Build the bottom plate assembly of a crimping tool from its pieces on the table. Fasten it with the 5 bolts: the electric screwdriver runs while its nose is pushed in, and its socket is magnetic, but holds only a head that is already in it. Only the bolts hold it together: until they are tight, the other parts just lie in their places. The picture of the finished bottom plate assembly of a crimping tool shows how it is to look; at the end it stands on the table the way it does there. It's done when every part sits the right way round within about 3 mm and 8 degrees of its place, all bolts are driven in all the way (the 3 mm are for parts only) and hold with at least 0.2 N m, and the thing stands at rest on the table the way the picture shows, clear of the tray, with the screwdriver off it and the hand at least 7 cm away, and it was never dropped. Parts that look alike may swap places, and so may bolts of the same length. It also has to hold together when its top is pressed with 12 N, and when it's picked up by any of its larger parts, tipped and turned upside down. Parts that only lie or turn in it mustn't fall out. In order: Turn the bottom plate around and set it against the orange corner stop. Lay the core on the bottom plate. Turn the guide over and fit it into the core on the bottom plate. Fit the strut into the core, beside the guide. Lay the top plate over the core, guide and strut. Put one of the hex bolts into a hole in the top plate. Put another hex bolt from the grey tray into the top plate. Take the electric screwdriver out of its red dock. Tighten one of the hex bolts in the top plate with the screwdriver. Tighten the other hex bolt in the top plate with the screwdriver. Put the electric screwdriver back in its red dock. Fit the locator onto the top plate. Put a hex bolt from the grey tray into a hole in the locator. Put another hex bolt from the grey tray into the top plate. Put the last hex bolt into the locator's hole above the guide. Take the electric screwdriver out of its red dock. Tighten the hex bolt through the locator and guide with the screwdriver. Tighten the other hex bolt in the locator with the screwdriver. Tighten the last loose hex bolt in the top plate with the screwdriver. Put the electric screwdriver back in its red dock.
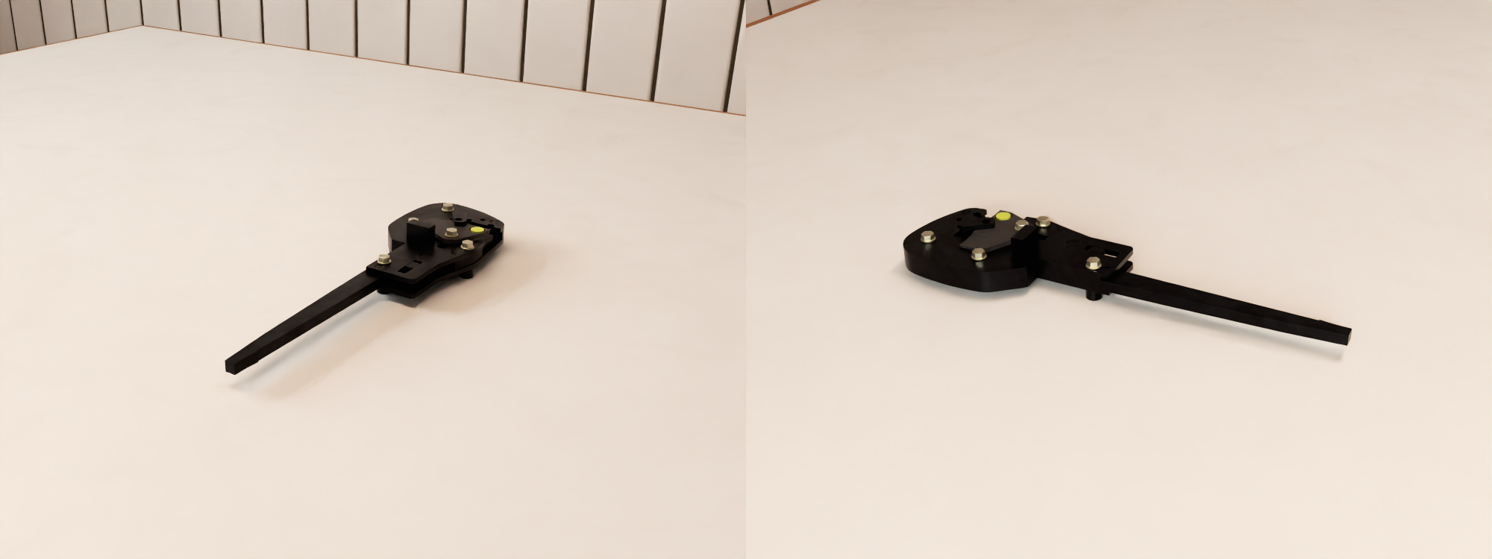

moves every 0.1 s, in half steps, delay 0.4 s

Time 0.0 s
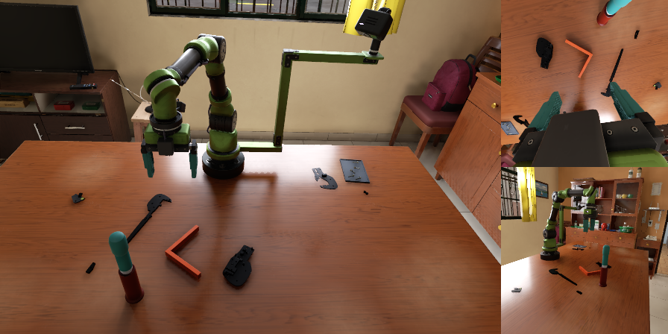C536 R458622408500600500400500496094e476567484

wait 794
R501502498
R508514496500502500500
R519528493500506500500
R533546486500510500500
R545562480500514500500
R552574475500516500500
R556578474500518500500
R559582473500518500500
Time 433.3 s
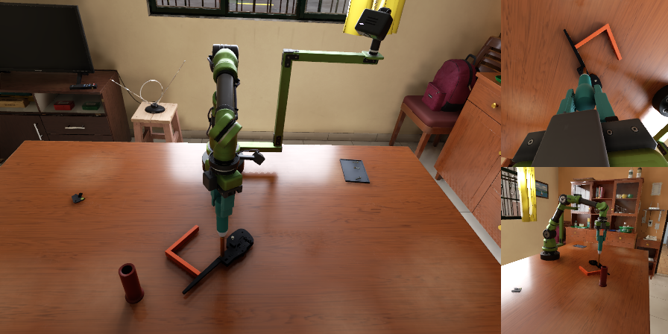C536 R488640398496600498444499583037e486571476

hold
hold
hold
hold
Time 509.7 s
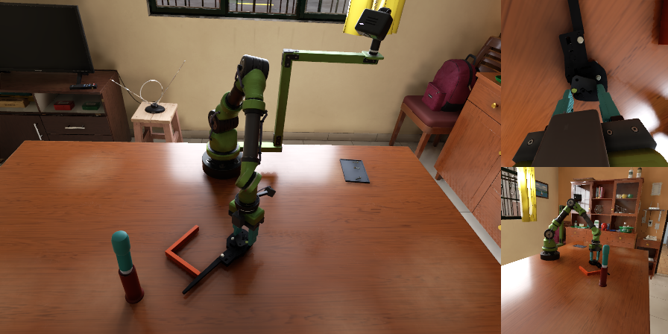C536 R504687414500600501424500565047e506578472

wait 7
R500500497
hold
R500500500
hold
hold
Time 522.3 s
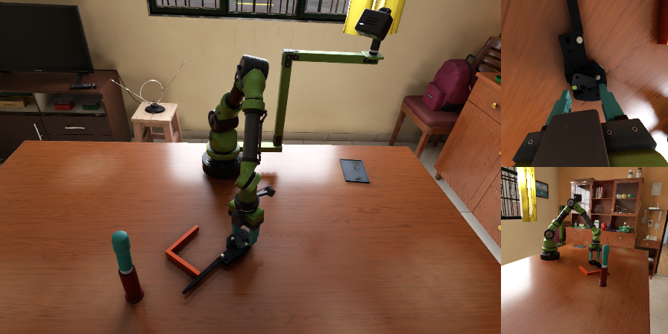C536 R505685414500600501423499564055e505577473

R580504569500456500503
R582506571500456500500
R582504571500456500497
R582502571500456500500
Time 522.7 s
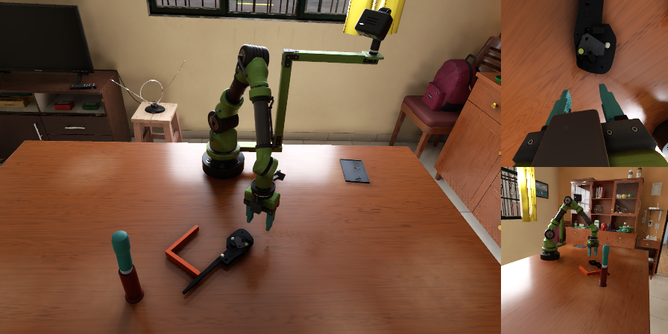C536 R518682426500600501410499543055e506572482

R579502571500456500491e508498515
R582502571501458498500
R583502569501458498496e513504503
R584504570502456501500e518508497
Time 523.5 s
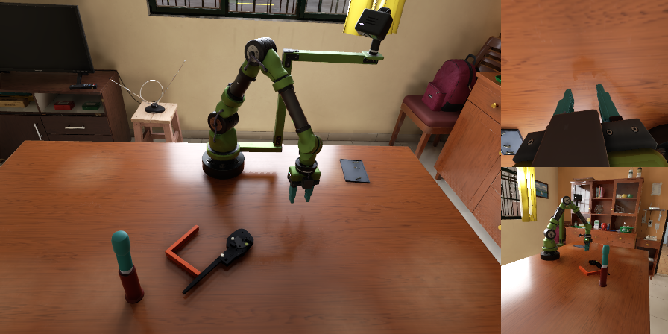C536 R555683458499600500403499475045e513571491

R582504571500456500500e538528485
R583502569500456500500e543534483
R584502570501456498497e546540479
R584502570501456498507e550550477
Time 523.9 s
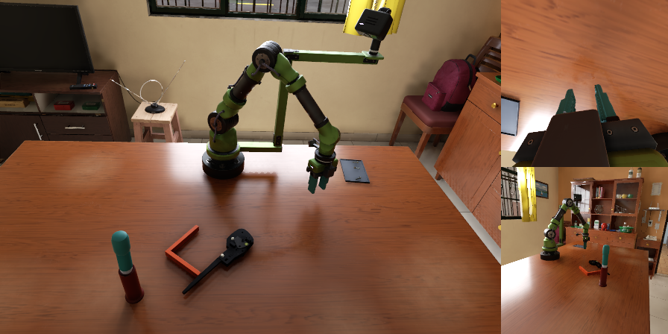C536 R574684474499600500417499444039e519575489

R584504570501456498500e555558481
R583504572500456497500e560566488
R580504569498458499500e559570495
R575502563500460500500e557572503
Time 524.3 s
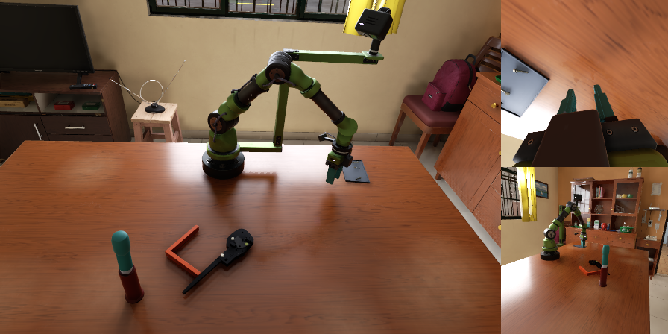C536 R589685487499600500437499423036e527581486

R566502555501462498500e551568511
R555502546501468498500e540556518
R545500537500476497500e532546521
R531500526498484499500e523538514
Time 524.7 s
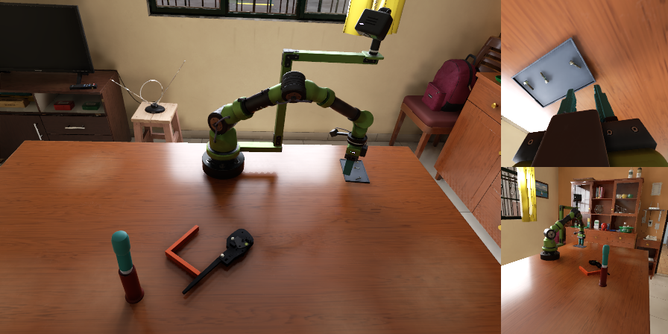C536 R609685504499600499468499405036e543599484

R518500515500490500500
R510500506e506516499
R504500501
hold
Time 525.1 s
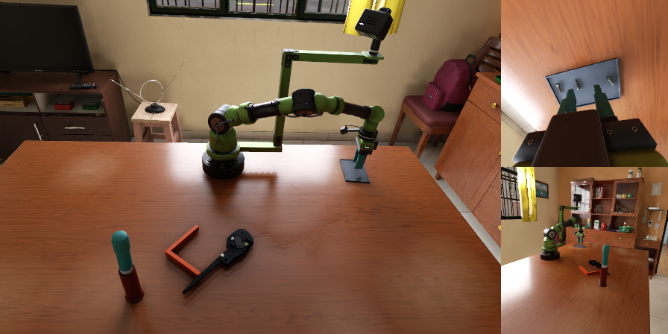C536 R619685512500600500488500401036e549608487

hold
hold
hold
hold
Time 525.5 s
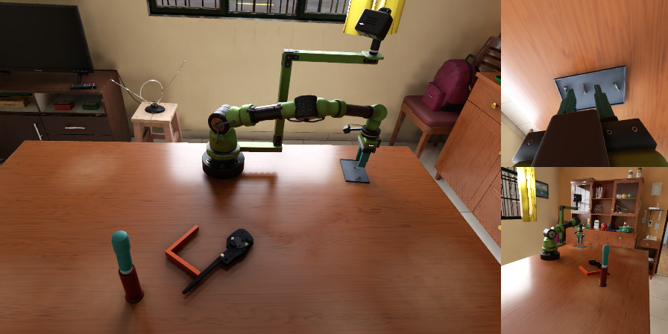C536 R622686515499600500492500400036e551612488

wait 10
R494504501500500500491
R485512503e494504479
R478518505500500500480
R472524505500498500500
R476522504
R489520501
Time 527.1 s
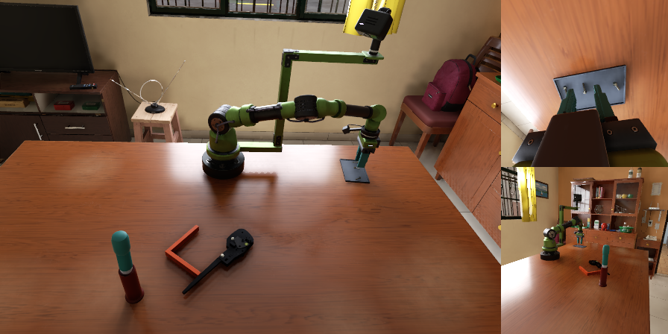C536 R621687515500600500492500400029e550612486

R497514500e501510490
hold
R500500500500500500503
hold
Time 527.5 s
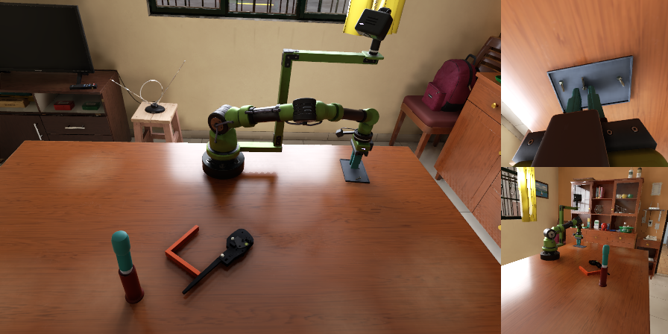C536 R616691515500600500493500400016e549613483

hold
hold
R500500500500500500496
hold
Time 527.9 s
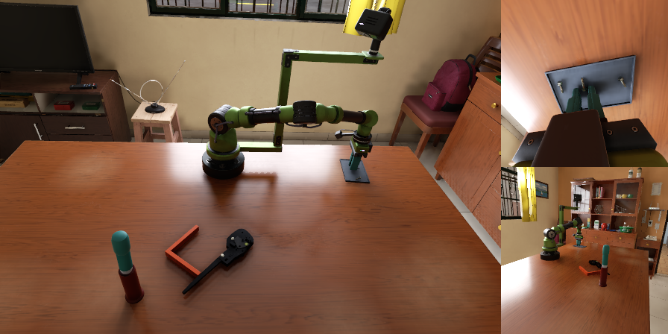C536 R616692515500600500493500400016e549614482

hold
R500500500500500500506
hold
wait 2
R500502500
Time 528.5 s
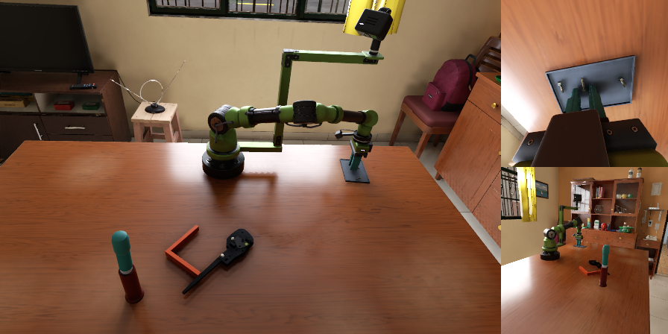C536 R616692515500600500493500400015e549614482

R500504500
R500506500
R501506498
R500504497
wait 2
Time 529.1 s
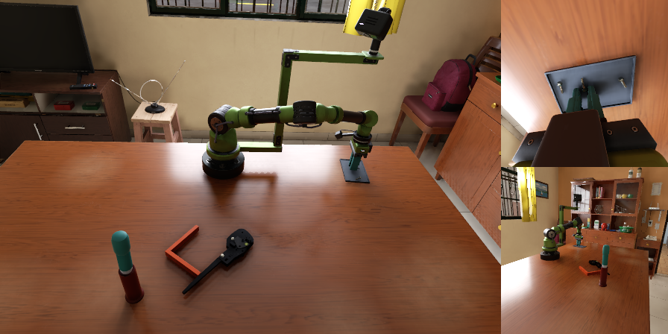C536 R616693515500600500493500400015e549614482

R500502500
hold
hold
hold
hold
R500500500
R500498500500500500485
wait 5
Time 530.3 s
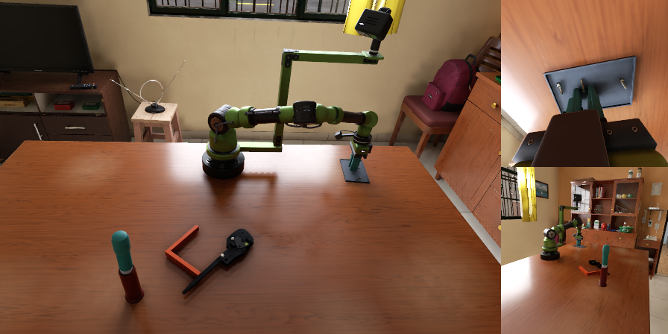C536 R616693515500600500493500400015e549614482

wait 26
R500494500
R498480499
R488472490501498506500
R469474472500494513500
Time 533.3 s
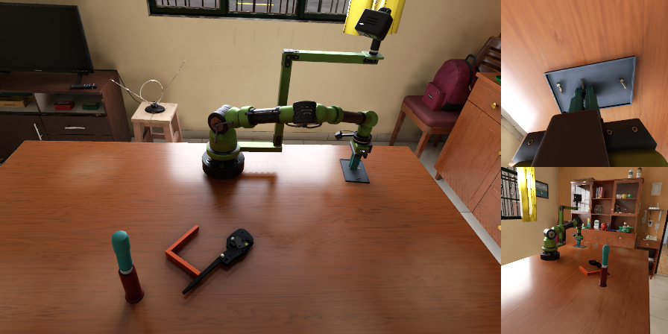C536 R616693515500600500493500400008e549614482

R449480452500492518500
R431486440501490527500
R420490428500488531500e473484464
R416492422500486531500
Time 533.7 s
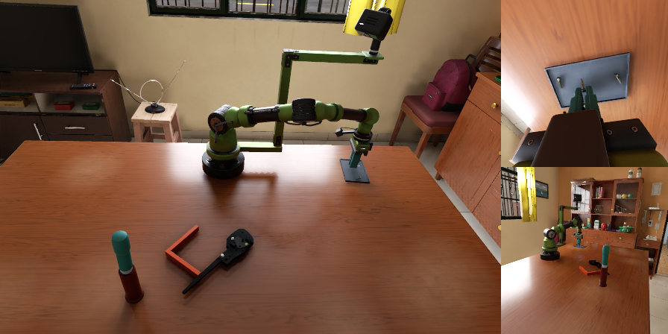C536 R614689514497600500494500400008e548612482

R417492418497486531500
R416492420497486531500
R415492424497486531500
R414492423496486533500e477484484
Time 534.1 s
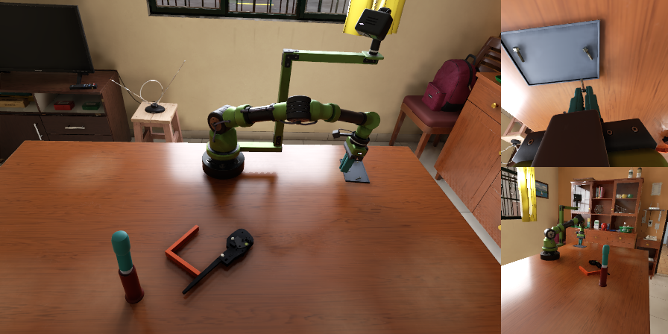C536 R599686500479598499503500400008e543607475

R415490424494484532500
R415488424494484532500
R417486425493486533500
R416486422492486532500
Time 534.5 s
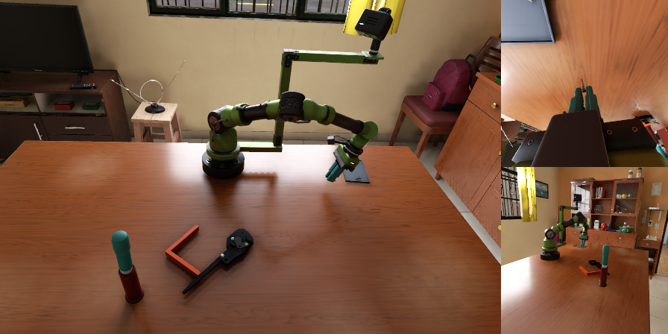C536 R581684483458590495513500401008e536603470

R419486419490486531500e483486496
R420488418490486531500
R420488421490486531500
R422488419490486531500
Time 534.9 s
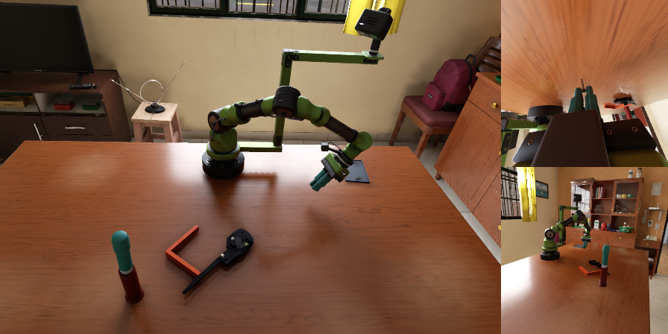C536 R563681467439578486523500403008e531598468

R423490417488484529500
R425490419487484528500
R425488422487484528500e491500489
R425488422487486528500
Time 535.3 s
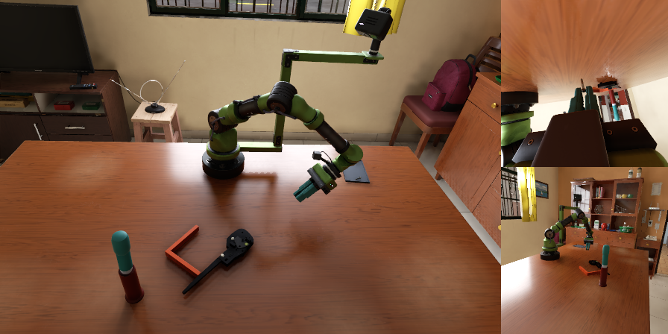C536 R544678447424559473534500406008e527595467

R426488423485486527500
R432486428487486525500
R440488437486488523500
R451492449490490518500
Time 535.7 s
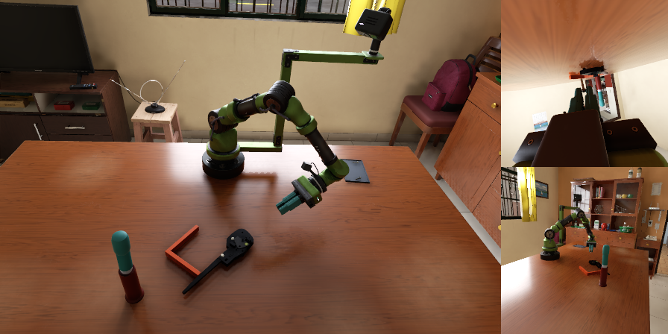C536 R529676433418542461543500410008e525594466

R465498461493492512500
R482508477495496506500
R494514492497498503500
hold
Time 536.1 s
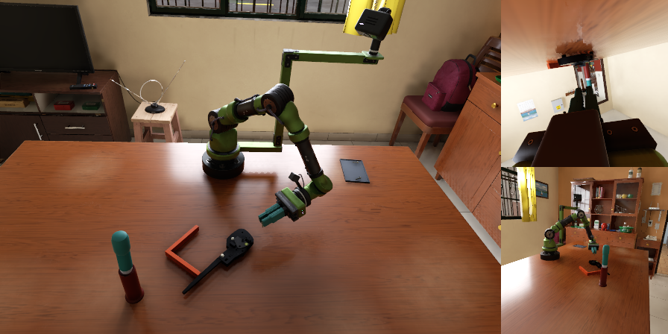C536 R515673418416523450551500414008e524595464

R500502500
hold
hold
hold
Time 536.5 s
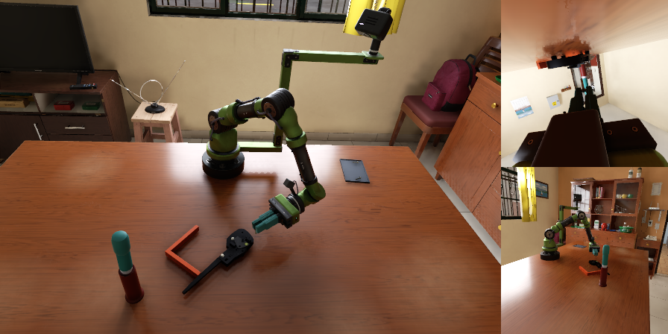C536 R511675414417517447553500415008e525598462

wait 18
R494500495
R482500487e485500487
R465500479
R453500472
R453504469
R465514476
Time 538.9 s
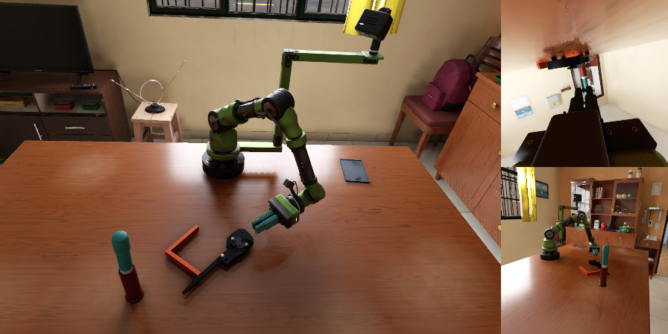C536 R511675413417517447553500415008e524598462

R482522487
R494522495
R498516499
R500508500
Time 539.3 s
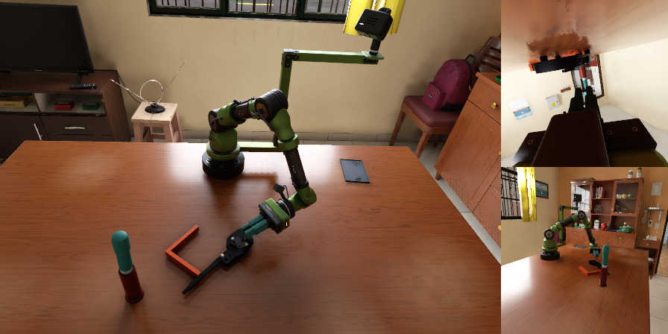C536 R502675408417517447553500415008e519597458

hold
hold
hold
hold
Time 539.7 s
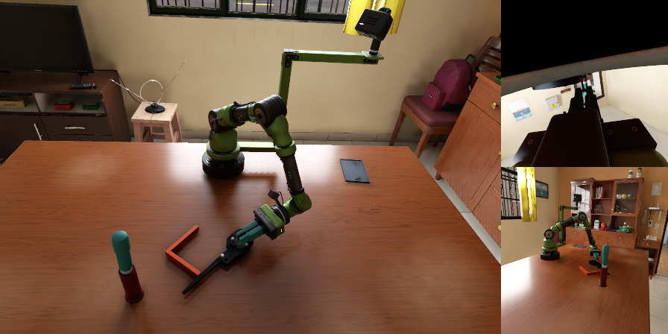C536 R500680406417517447553500415008e519600456

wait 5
R500504500
R498508499
R498508499
R500508500
R500508500
R500508500
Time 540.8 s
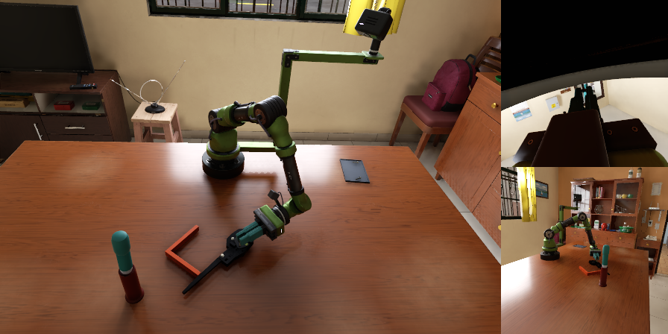C536 R500680406417517447553500415008e519600456

R499508502
R499508502
hold
hold
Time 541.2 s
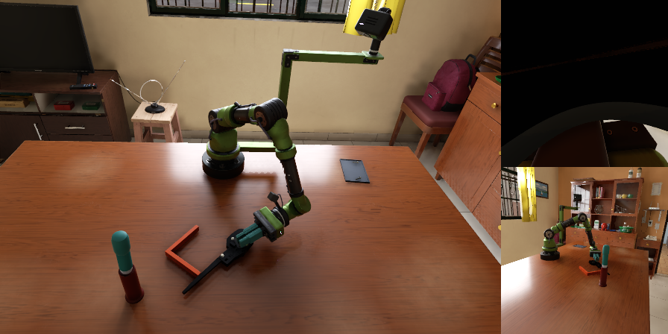C536 R500682406417517447553500415008e519602455

hold
hold
hold
hold
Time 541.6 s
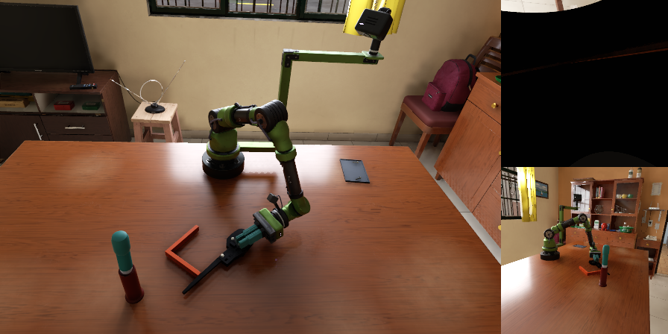C536 R499683406417517447553500416008e520603455

hold
hold
hold
R500500500499502502514
R500500500499502502508
R500500500500500500500
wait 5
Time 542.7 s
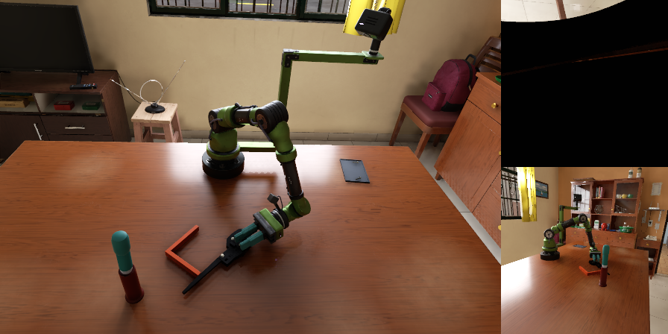C536 R499683406416517448553500415017e520603455

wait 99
R500494500
R500484500
R500474500
R500468500e488476508
R500474500
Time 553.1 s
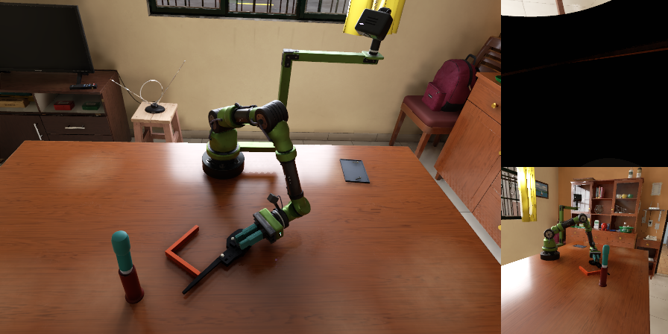C536 R499683406416517448553500415016e520603455

R499482502
R499490502
hold
hold
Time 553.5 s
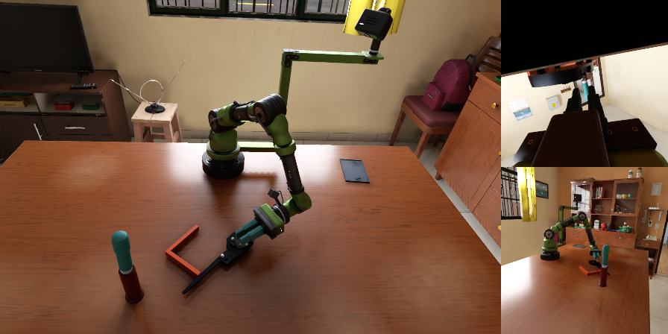C536 R499678406417517448553500415016e518599456

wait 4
R500498503500502500500
R497490510495510493500
R494474526488526483500
R493458546480546471500e462464508
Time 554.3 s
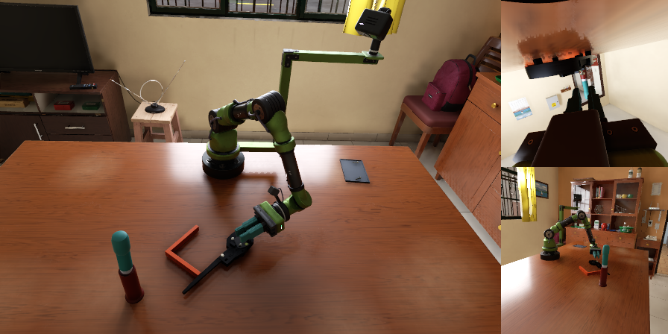C536 R499676406416517448553500415016e517597457

R498444568475564461500
R511430590473578454500e441442524
R532420608475588448500e433438533
R555408621481592448500e433438546
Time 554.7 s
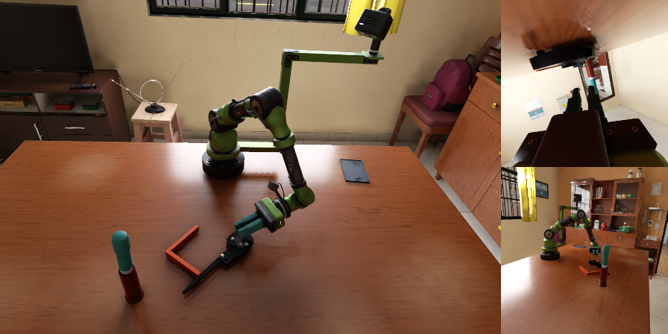C536 R498672410412522458541491409016e516595458

R577396629490590450500e440440557
R593386629499584452500e447446563
R596382622505572457500e456454565
R590386611510558464500e466464560
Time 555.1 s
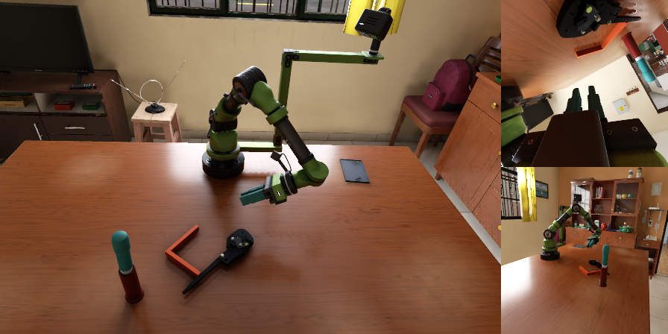C536 R505654434417554511468469410016e500580466

R574400596512544471500
R555422572509532479500e485482540
R534452544507518488500
R513480519
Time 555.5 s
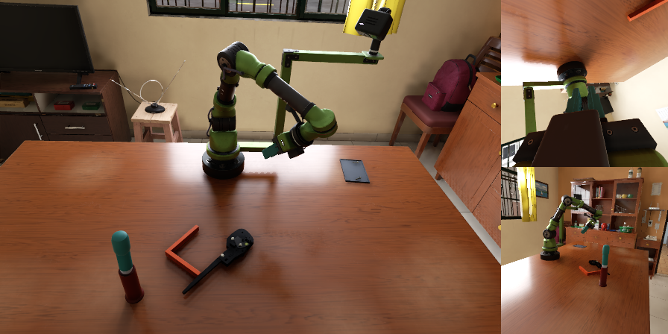C536 R522632457450574544423486437016e492571476

R503496505503502500500
hold
hold
hold
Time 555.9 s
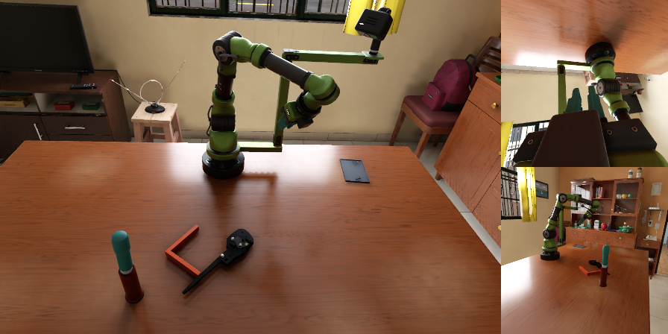C536 R532618470470577557412500453016e488567486

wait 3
R501502498499500502500
R503504497496502502500
R505508494493504505500
R508512491491504508500
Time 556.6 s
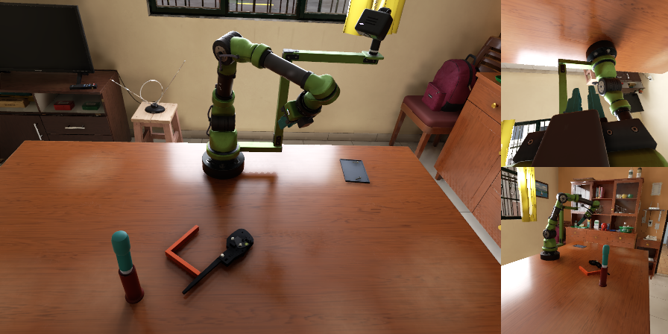C536 R532618470470576557411500454016e488567485

R512514489489506509500
R513518487487508513500
R516522487484510513500e511510481
R523524485481510513500
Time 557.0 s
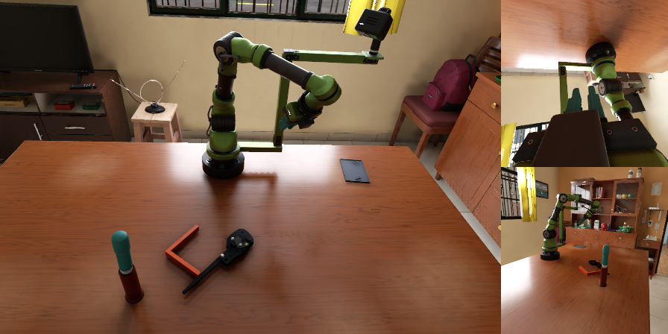C536 R533620469468578554411495456016e490567484

R528526485480512512500
R531532484477514512500
R534536484474518512500
R543536486473520511500e525516479
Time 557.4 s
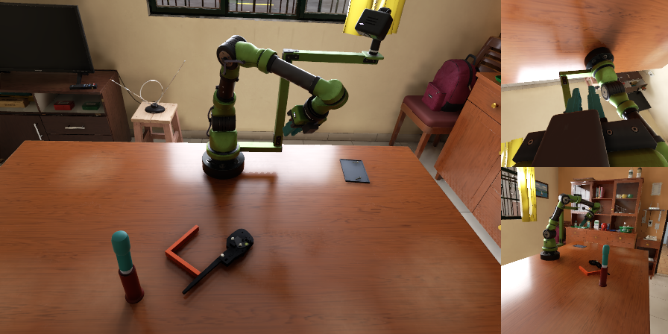C536 R536624466465580549409483462016e491569482

R550540487471522510500
R553544490470522508500
R559546492469524506500
R565548497469528503500
